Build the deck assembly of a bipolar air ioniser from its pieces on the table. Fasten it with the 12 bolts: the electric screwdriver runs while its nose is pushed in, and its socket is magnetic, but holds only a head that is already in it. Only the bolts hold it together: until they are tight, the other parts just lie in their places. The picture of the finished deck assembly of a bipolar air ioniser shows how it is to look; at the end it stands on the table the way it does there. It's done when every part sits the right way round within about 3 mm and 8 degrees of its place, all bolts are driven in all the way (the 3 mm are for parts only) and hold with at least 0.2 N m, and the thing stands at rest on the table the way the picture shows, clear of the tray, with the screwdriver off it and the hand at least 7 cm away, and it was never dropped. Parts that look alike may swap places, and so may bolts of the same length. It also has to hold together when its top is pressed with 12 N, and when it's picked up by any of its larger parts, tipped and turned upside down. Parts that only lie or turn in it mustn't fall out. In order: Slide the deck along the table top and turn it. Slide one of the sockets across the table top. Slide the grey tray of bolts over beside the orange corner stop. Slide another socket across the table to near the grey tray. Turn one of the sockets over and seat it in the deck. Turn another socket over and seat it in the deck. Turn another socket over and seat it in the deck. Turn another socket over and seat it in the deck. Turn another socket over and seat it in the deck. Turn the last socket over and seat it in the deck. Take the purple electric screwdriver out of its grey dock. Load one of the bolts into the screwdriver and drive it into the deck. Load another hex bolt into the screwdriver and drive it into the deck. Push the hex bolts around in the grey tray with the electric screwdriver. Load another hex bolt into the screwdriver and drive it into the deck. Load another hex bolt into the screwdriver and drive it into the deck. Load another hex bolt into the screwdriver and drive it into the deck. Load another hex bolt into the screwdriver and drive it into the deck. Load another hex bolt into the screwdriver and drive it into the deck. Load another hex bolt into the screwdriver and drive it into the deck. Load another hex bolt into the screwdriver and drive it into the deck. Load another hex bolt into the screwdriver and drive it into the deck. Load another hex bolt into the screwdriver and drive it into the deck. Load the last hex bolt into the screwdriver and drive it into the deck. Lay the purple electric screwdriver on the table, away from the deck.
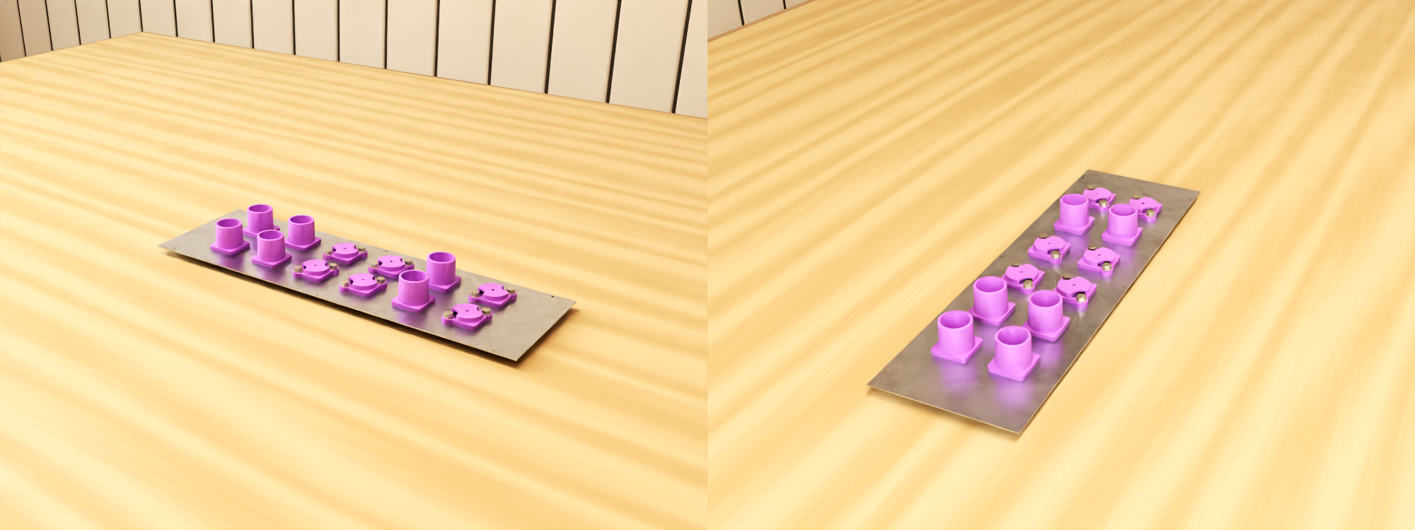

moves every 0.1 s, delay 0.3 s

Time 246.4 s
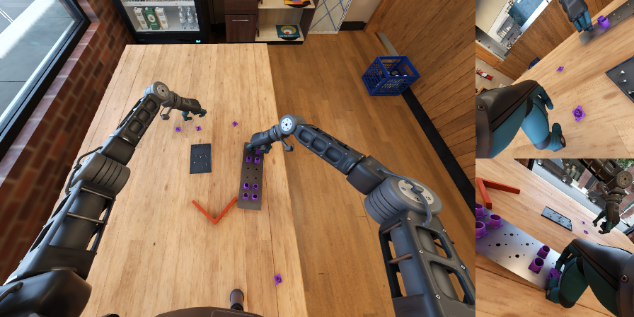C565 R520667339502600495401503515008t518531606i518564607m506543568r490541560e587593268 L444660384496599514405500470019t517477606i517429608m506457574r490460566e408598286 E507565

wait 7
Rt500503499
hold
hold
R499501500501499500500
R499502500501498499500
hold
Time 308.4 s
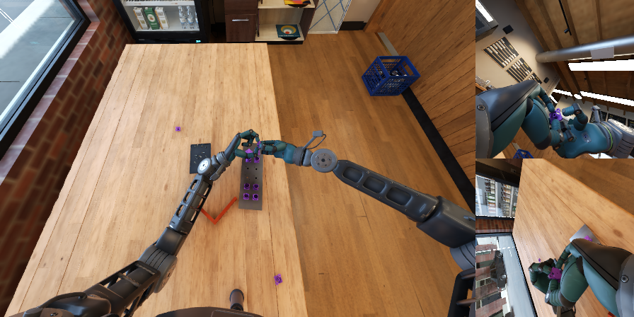C565 R513624325401491505496576564013t517527605i517567607m506543569r490541561e620586242 L516625326600493496501563423009t518470606i518438608m507455562r490457555e433645229 E507565

Rt500502500
Ri500499500
Ri500498500
Rt500501500
hold
Rt500502500i500498500
hold
Rt501502500
Ri501497499
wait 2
R499499500
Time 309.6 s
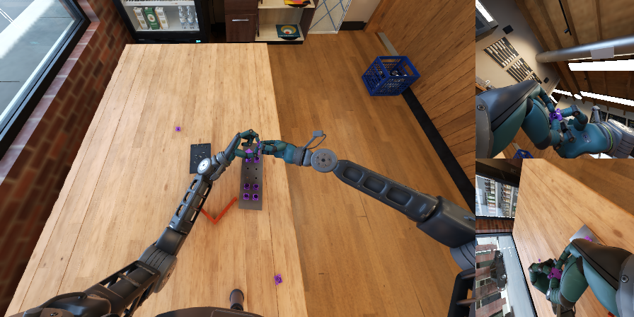C565 R513624325401491505496576564009t517531606i518565607m506544567r490542560e620586241 L516625326600493496501563423009t518470606i518438608m507455562r490457555e433645229 E507565

hold
Lt499498499
Lt500499500i501503499
Lt500500499i500501500
Lt500502500i500498500
Lt499505502i499496500
Rt500502499 Lt499507502i499492500m500501503r500501503
Lt499505500i499493499m500501506r500501505
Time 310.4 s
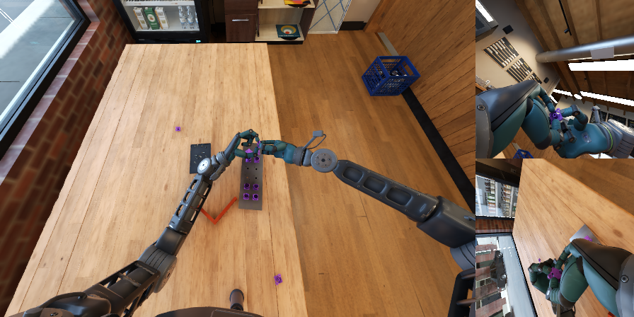C565 R513624325401491505496576564009t518531606i518565607m506544567r490542560e620586242 L516625326600493496501563423009t518470606i518438608m507455562r490457555e433645229 E507565

Lt500501498i500496499r500501505
Lt500499499i500499500m500500506r500501506
Li500501500m500500505r500501505
Lm500501505r500501504
R507501500500500499500 L496500500i500501500
